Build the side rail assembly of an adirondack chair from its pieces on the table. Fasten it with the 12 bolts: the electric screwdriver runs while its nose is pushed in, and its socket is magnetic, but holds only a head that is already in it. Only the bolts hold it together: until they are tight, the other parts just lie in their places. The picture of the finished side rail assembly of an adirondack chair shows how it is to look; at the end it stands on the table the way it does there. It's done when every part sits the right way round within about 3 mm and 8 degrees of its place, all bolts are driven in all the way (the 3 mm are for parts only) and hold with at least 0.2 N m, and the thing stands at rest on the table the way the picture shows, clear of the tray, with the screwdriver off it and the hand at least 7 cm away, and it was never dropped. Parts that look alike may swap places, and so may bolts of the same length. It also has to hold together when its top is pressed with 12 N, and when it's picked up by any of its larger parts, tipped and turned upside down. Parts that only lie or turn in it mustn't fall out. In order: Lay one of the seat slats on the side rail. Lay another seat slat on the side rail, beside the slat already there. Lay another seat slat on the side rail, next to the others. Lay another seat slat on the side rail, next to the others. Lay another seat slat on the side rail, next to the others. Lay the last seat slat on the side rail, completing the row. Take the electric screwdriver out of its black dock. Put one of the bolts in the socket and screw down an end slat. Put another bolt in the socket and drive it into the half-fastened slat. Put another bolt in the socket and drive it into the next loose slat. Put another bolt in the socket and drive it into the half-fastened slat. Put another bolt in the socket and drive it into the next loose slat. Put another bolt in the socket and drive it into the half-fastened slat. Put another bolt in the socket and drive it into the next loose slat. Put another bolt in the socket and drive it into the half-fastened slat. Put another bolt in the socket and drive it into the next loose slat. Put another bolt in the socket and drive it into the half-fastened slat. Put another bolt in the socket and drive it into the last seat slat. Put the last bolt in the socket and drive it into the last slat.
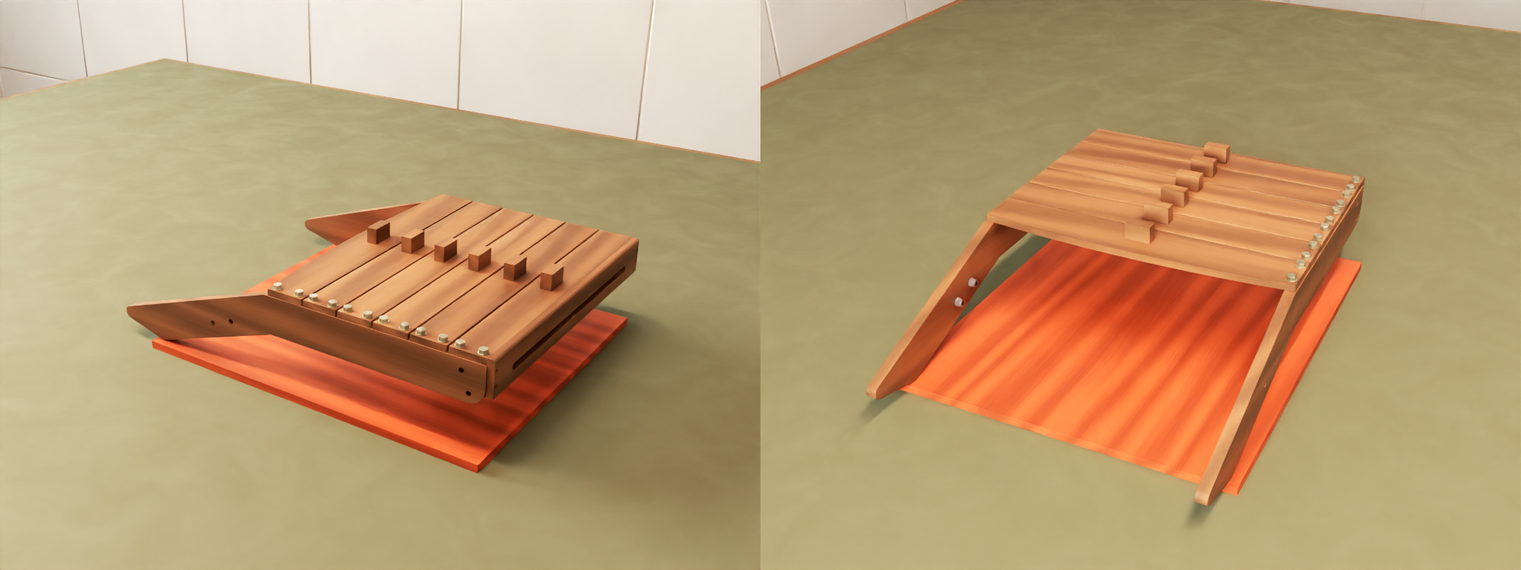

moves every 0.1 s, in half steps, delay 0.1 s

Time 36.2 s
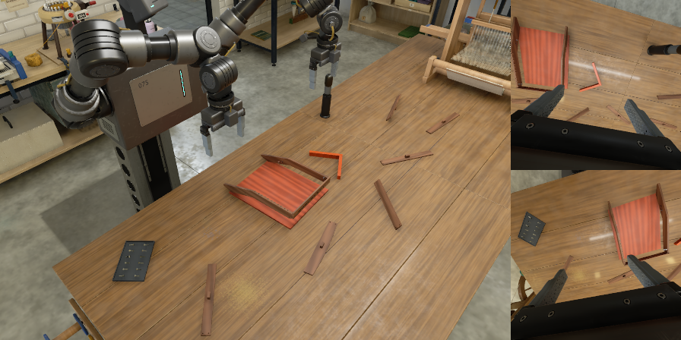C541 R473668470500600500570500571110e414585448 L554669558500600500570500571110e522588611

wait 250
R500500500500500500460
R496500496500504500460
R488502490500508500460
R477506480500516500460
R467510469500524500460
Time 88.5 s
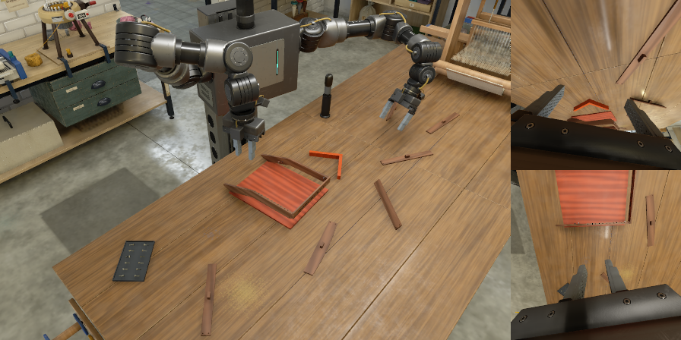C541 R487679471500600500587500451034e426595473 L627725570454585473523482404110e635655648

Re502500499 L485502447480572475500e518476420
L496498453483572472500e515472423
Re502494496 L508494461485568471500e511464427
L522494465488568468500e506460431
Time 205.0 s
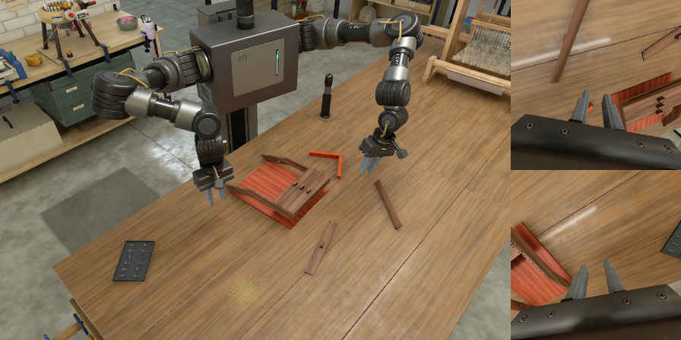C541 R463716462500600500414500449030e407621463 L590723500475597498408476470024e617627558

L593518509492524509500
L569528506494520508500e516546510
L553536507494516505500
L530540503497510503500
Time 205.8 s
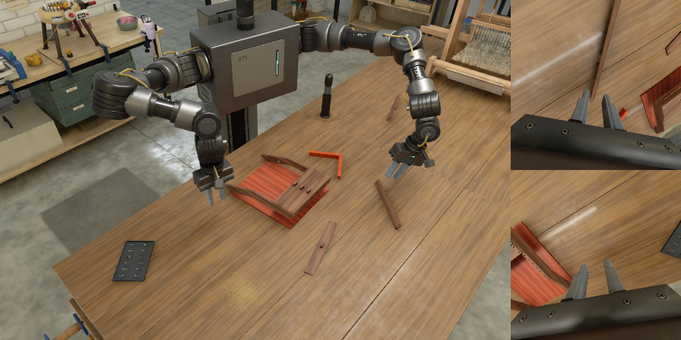C541 R463716462500600500414500449030e407622463 L612734502466594498406466492024e622640561

L497506500
hold
hold
hold
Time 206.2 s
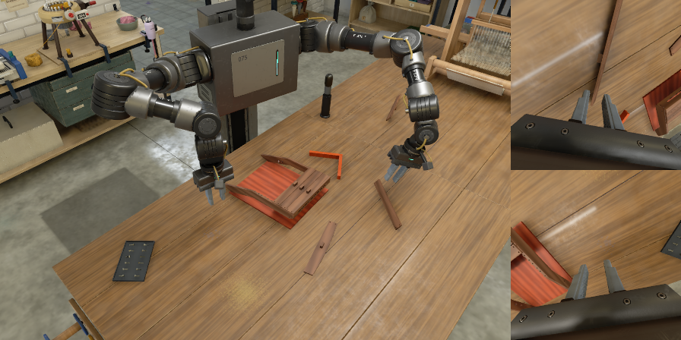C541 R463716462500600500414500449030e407622463 L611736502467594498406467492024e622641560

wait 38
L498502501
L497508500
L495516497
L492526494
L488534492
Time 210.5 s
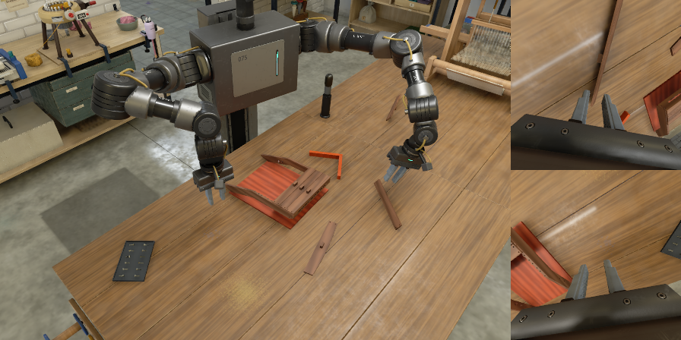C541 R463716462500600500414500449030e407622463 L611737502467594498406467492024e622642560

L485540492
L483540493
L486534496
L490526498
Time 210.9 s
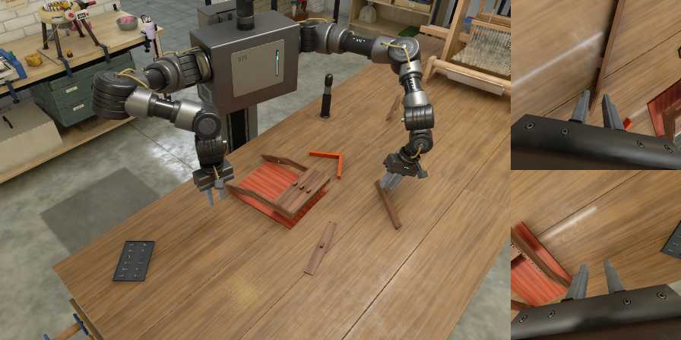C541 R463716462500600500414500449030e407622463 L608744500467594498406467492024e620647558

L493516498
L496510498
hold
hold
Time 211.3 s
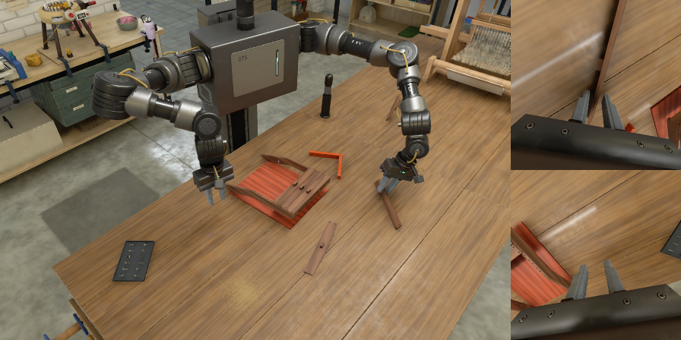C541 R463716462500600500414500449030e407622463 L607748500467594498406467492024e620650557

L501500502500500500476
hold
hold
hold
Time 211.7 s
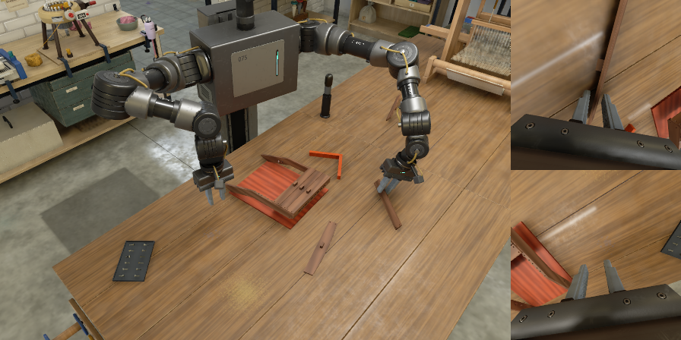C541 R463716462500600500414500449030e407622463 L607748500467594498406467492015e620650557

L500500500
hold
hold
hold
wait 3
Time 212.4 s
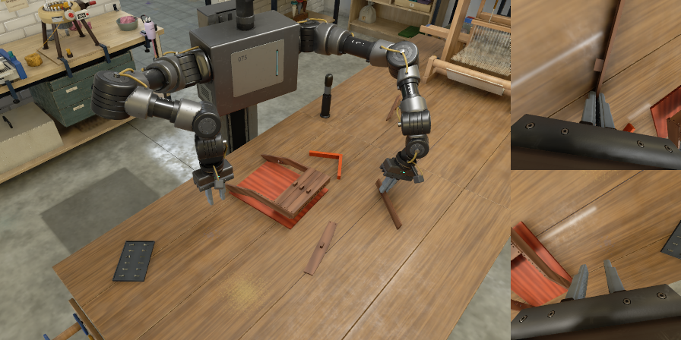C541 R463716462500600500414500449030e407622463 L607748500467594498406466492004e620650557

hold
hold
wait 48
R503498500502498499504 L500500500
R508496501502490496500 L500494500
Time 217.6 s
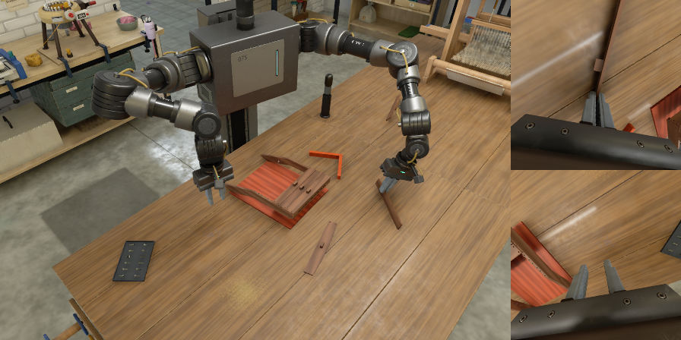C541 R463716462500600500414500449030e407622463 L607748500467594498406467491004e620650556

R518492503502480493500 L500484500
R529486506504468489500e500492500 L500468500
R542480509505456485500 L498452501497500500500
R556474512504442478500 L496434498497504500500
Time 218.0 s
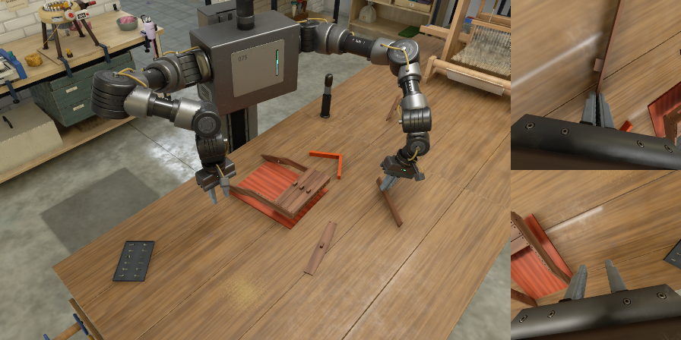C541 R467714463505600503423506437034e407621463 L607744500467594498406467492004e620648557

R566472514505430472500 L489426496492510499500
R573468514502422466500 L479422491485518498500
R576464514500420463500e500500500 L467426486476530494500
R577464515496420461500 L456432480468542491500
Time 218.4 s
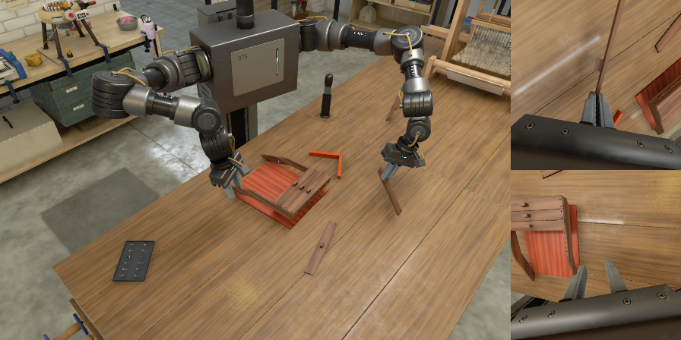C541 R478710465518598510455517412034e407621463 L605732499467594494405467499004e622638561

R577462515491422460500 L446440475460552487500
R577464515490422458500 L435446471452562481500
R578460514486424457500 L427450468448568477500
R577462512482426455500e512506495 L426454467448568474500
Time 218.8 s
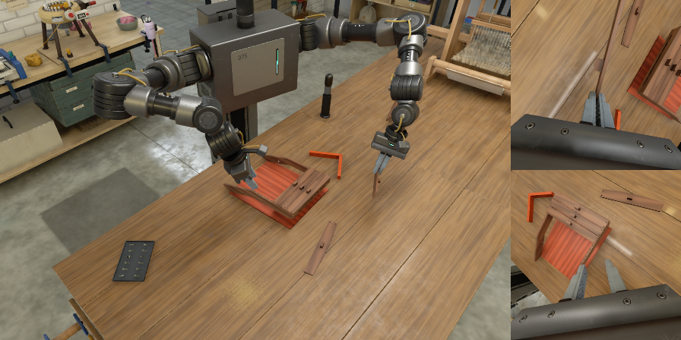C541 R493702468535591520510517402034e408622463 L595720494472594480409480537004e624629566

R577462512478428450500 L426456467448568471500
R577462512475430450500 L426454467449568465500
R576460511474434449500 L426452467450566461500
R571462512471440448500 L427454468453562456500
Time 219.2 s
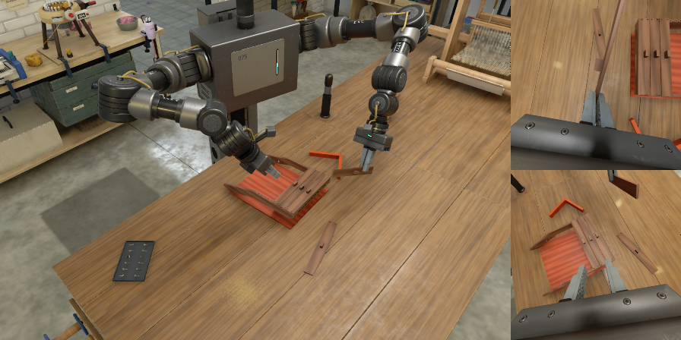C541 R507695470551581529557494418034e411623462 L581712488477589460435516574004e623624567

R565464510472444450500 L426452467452562451500e465462472
R556470510476454457500 L424452468454560447500
R543476507481466466500 L426450469457558445500
R529484506485476476500 L426452469457554442500
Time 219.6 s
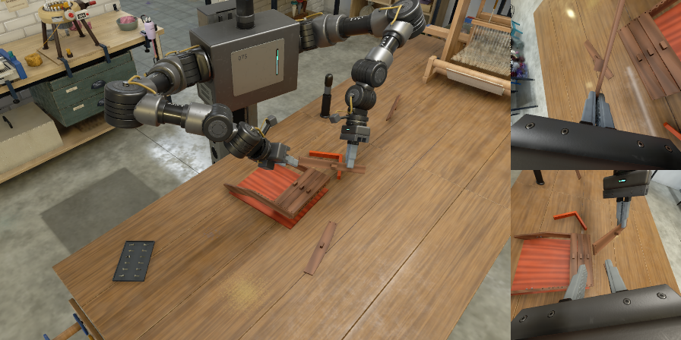C541 R521688472563568537575457450034e414626460 L565701481484579440486558580004e616617562

R518490503490486485500 L428450470460552439500
R510494502 L430452471462548438500e427458452
R503498500500498497500 L435454471466542440500
L445464476471534448500
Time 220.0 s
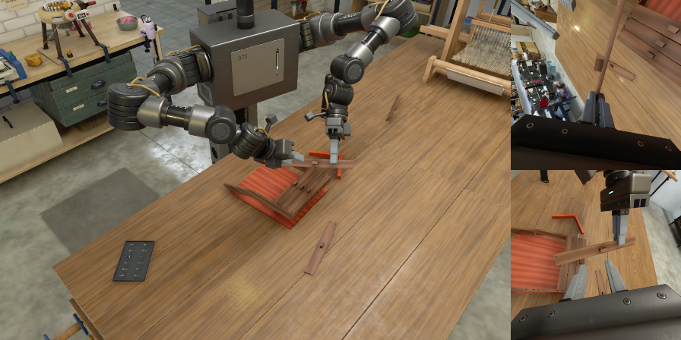C541 R525686473566565539575448460034e416627459 L552692475491566425538572559004e605609554

L457472481477524459500
L471480488485516471500
L482486492490510482500
L492494497495506491500
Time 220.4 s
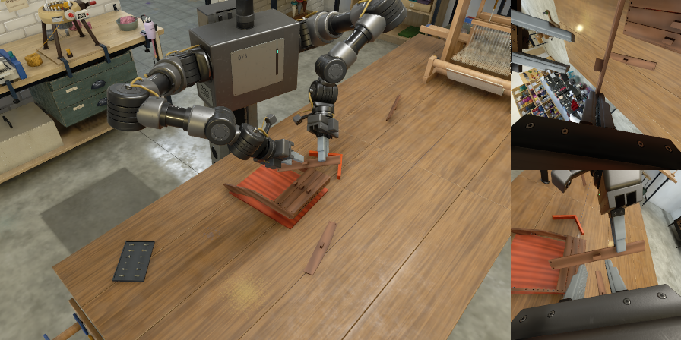C541 R524686472566564539575448460034e416627459 L544687472494557418564565541004e593604547

hold
hold
hold
hold
hold
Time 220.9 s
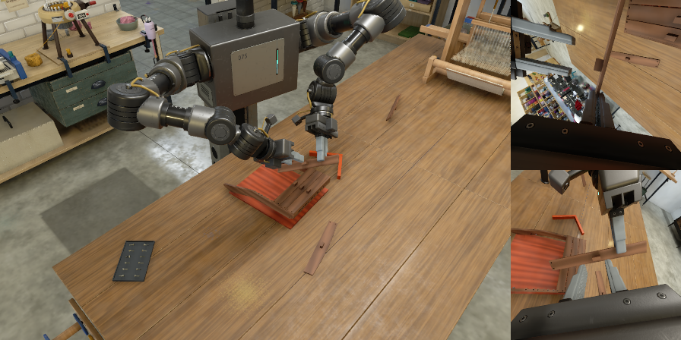C541 R524686473566564539575448460034e416627459 L543687471494556417566564539004e592604547

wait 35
R503502503
R507506505
R514512507
R519516510500502500500
R523518512e523504496
